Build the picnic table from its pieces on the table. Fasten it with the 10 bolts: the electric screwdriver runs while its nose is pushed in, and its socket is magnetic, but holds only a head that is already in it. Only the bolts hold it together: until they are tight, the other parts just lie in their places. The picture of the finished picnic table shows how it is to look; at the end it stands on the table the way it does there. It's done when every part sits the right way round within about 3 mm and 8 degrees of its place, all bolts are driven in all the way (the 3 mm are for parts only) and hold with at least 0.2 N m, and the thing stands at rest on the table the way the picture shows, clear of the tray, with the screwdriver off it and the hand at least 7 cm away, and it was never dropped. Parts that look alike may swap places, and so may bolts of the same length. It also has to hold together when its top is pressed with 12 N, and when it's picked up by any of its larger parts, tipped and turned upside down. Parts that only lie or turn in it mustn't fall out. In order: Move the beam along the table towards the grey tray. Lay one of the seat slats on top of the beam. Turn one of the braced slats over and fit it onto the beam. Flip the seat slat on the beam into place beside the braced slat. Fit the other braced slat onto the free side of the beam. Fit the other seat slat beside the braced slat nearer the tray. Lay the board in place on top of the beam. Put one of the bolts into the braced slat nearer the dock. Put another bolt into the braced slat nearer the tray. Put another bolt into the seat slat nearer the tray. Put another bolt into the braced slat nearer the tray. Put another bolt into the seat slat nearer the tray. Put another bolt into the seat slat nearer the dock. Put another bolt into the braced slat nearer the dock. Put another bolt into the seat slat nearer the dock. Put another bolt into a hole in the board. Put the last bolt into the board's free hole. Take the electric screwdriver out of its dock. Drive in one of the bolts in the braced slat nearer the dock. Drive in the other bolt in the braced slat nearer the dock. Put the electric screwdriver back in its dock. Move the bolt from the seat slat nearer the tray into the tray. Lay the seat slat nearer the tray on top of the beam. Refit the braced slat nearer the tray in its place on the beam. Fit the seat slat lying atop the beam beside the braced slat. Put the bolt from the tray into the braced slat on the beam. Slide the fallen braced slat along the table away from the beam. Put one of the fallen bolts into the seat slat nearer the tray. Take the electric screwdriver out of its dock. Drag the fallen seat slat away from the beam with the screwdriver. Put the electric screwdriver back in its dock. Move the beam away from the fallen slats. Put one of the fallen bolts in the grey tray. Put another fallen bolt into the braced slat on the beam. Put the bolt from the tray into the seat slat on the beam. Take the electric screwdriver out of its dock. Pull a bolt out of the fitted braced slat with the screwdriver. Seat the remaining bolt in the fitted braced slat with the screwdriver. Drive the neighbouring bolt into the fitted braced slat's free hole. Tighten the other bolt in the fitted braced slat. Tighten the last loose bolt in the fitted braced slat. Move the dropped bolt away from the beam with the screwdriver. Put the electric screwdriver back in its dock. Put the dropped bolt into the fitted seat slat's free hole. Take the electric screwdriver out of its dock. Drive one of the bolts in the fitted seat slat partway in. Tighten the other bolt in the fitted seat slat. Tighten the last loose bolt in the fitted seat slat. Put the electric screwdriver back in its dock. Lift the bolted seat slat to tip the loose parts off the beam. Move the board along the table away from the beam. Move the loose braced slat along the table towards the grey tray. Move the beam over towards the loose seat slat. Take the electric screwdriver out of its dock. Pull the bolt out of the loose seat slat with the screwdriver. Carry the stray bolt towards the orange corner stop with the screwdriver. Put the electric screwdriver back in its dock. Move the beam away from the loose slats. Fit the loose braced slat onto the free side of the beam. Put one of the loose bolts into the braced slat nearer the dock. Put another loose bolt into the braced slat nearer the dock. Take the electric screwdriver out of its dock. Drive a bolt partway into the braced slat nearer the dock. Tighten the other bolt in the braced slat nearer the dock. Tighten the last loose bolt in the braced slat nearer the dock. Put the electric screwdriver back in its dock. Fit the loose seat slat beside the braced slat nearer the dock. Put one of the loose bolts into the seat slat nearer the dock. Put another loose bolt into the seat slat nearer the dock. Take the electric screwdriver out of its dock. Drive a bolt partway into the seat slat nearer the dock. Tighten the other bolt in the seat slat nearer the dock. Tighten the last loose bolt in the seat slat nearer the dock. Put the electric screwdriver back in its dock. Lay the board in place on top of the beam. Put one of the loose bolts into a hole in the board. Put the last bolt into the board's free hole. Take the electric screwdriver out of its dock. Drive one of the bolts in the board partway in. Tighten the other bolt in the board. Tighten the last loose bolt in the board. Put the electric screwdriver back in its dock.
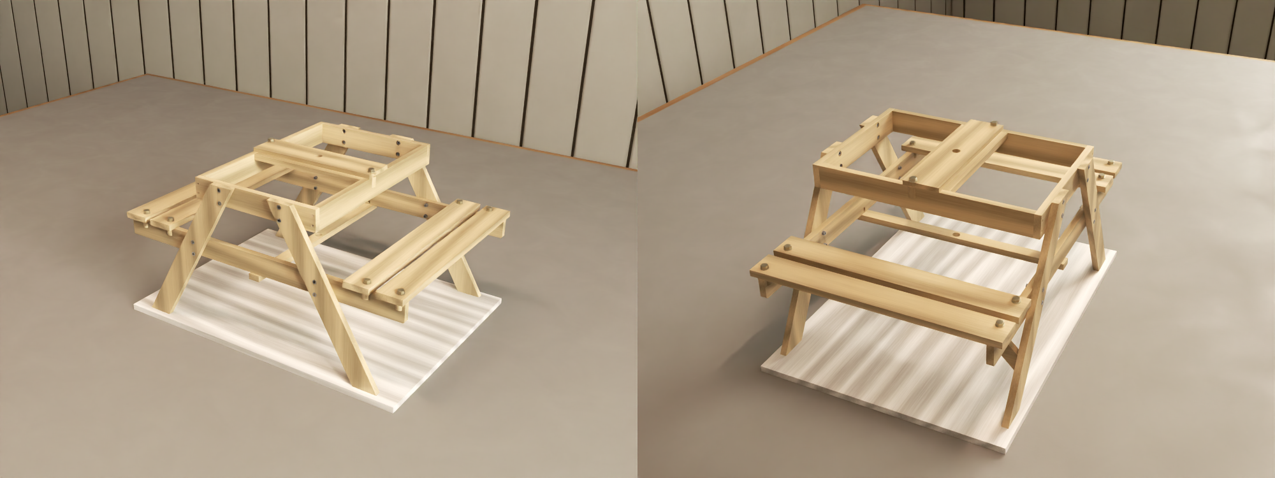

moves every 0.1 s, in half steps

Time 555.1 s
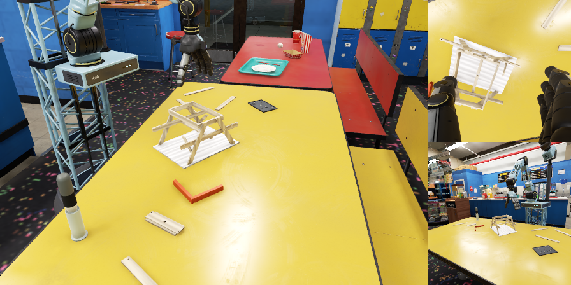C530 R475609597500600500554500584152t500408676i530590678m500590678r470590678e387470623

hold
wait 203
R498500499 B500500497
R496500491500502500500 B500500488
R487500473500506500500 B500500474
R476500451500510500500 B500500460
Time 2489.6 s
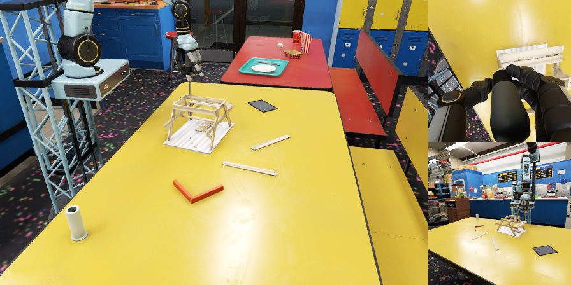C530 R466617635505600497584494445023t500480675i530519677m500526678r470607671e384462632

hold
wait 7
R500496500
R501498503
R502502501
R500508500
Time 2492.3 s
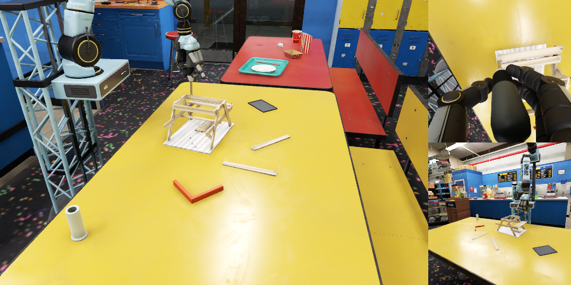C530 R468617634505600497584494445023t500480675i530519677m500526678r470607671e386463632

R514494494
R512498495
hold
hold
hold
hold
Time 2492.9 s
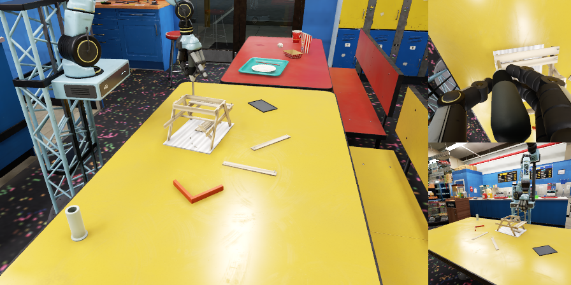C530 R470616634505600497584494445023t500480675i530519677m500526678r470607671e387463633

hold
hold
hold
hold
hold
hold
hold
hold
hold
hold
hold
hold
Rm500480494
hold
hold
Ri500480492
Rm500480493
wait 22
R499498497t500524489
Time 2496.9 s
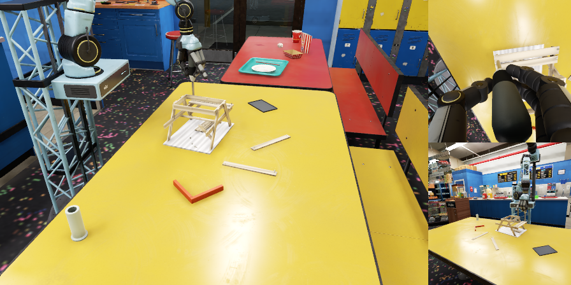C530 R470616634505600497584494445023t500480675i530519677m500527678r470607671e387463633

R498496492
R496496491
R497496494
hold
hold
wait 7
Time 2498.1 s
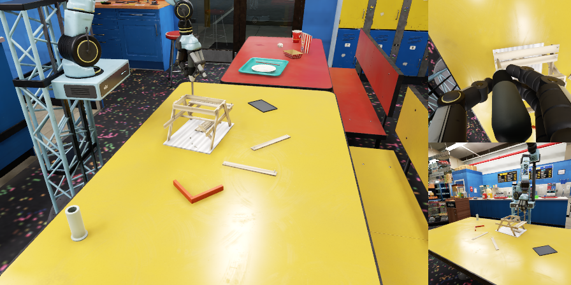C530 R469616632505600497584494445023t500480675i530519677m500527678r470607671e386463632

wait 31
R500498500
R502500505
R502500508
R502500505
R502500501
hold
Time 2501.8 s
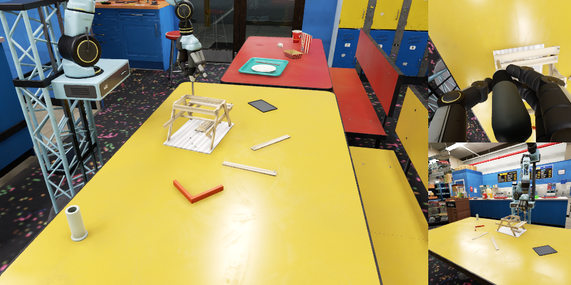C530 R470617633505600497584494445023t500480675i530519677m500527678r470607671e387463633

hold
hold
hold
hold
hold
Rm500479493
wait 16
R498500499
hold
R499502502
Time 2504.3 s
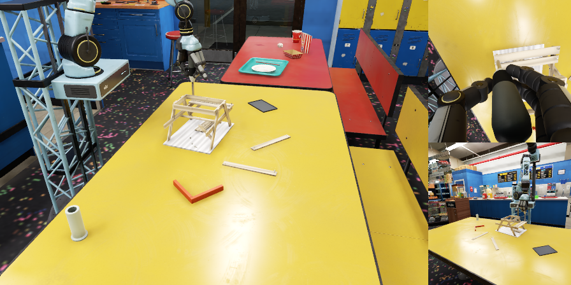C530 R470617633505600497584494445023t500480675i530519677m500526678r470607671e387463633

hold
R500500500500486500500
R503498495500456500500
R506498492502432501500
R507498495502424501500e508500481
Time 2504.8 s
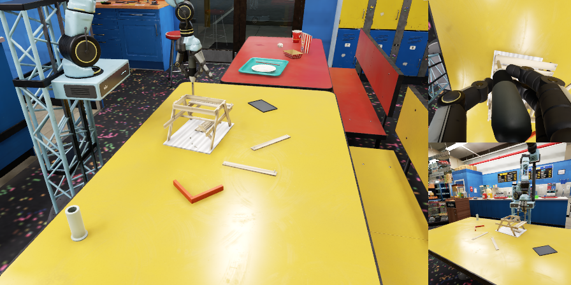C530 R471618633505600499598495479023t500480675i530519677m500526678r470607671e389463630

R505498496501442498500
R498498499501498498500
R495498502500552500500
R493498505500574500500
R494498508500576500500
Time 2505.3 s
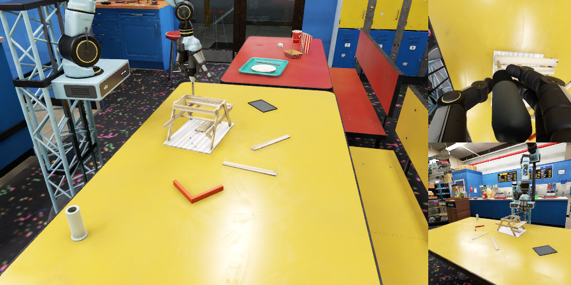C530 R470618633506600498590494457023t500480675i530519677m500526678r470607671e388463632

R494498506500574500500
R494498506500574500500
R495496509500576500500
R496496507500558500500
R500498500500502500500e499502506
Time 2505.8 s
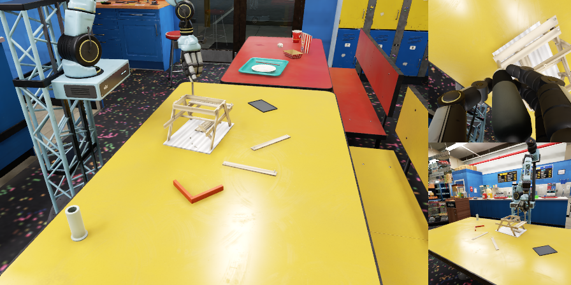C530 R469617635503600495551494414023t500480675i530519677m500526678r470607671e387464638

R503500495500452500500
R504498493500432500500
R504498493501438498500
R502498496501464498500
hold
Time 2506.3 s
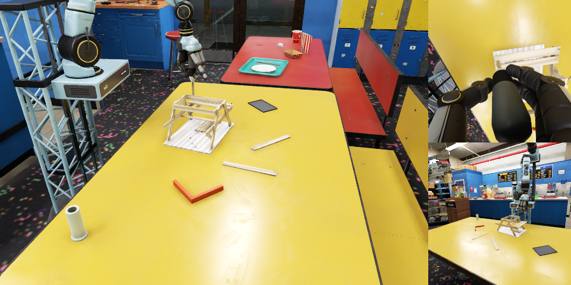C530 R470618633505600497583494445023t500480675i530519677m500526678r470607671e388464634

Rt500524490
hold
hold
hold
Rt500524489
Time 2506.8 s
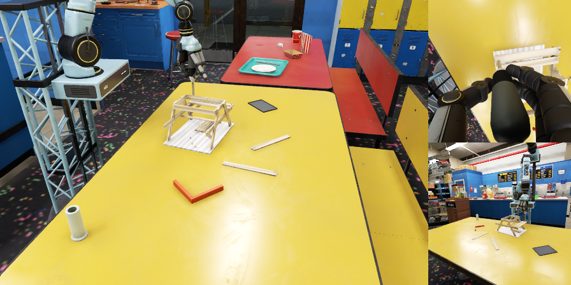C530 R470618634505600497584494445023t500480675i530519677m500526678r470607671e388464634

hold
hold
hold
hold
hold
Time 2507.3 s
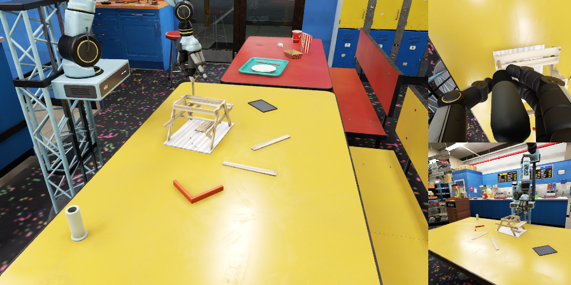C530 R470618634505600497584494445023t500480675i530519677m500526678r470607671e388464634

hold
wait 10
Rm500479492
hold
hold
hold
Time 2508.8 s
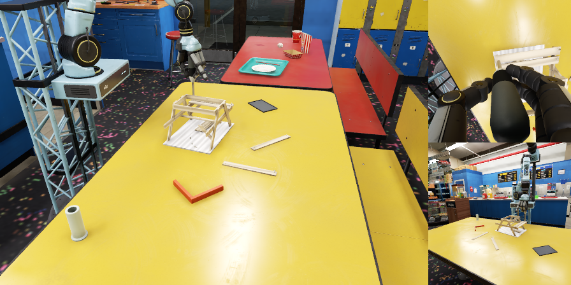C530 R470618634505600497584494445023t500480675i530519677m500526678r470607671e388464634

hold
hold
hold
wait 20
R497498501
R497500501
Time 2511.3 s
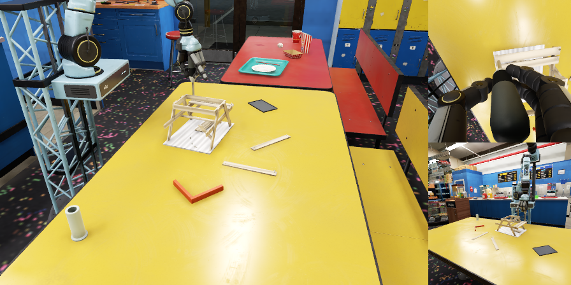C530 R470618634505600497584494445023t500480675i530519677m500526678r470607671e387463634

hold
hold
hold
hold
hold
